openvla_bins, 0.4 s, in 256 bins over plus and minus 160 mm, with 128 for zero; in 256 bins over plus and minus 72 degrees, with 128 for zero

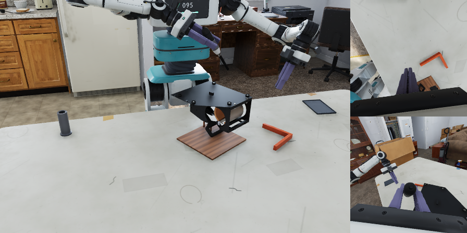R 155 -287 1183, 86 51 3, -39 69 -61, 30. L 454 -133 1326, -35 87 35, 26 46 -85, 2. Base. Camera 659, 0 -88 -47

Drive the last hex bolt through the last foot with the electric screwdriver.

182 158 155 127 129 125 2 71 130 113 127 138 138 0 128 128 128
